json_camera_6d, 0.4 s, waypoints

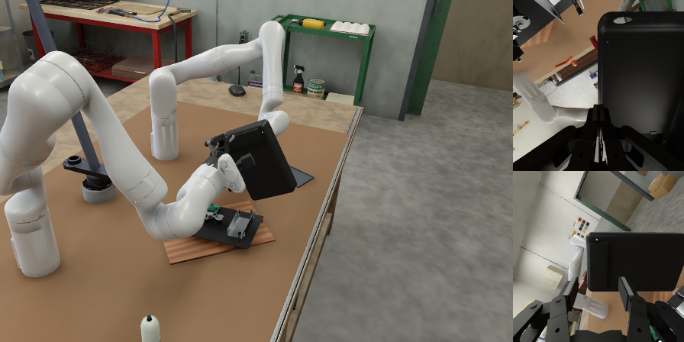R -55 -48 1090, 33 -47 82, 42 85 31, 59. L -46 -20 1242, -34 48 -81, 84 -23 -49, 0. Camera 829, 6 -86 -51
{"right": {"position": [-0.055, -0.048, 1.090], "rotation": [0.846, -0.242, -0.475, 0.420, 0.851, 0.315], "gripper": 0.059}, "left": {"position": [-0.046, -0.020, 1.242], "rotation": [0.419, 0.848, 0.324, 0.843, -0.232, -0.485], "gripper": 0.000}}

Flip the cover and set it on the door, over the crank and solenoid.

{"right": {"position": [-0.055, -0.048, 1.090], "rotation": [0.846, -0.242, -0.475, 0.420, 0.851, 0.315], "gripper": 0.059}, "left": {"position": [-0.047, -0.016, 1.232], "rotation": [0.429, 0.847, 0.314, 0.842, -0.248, -0.480], "gripper": 0.000}}
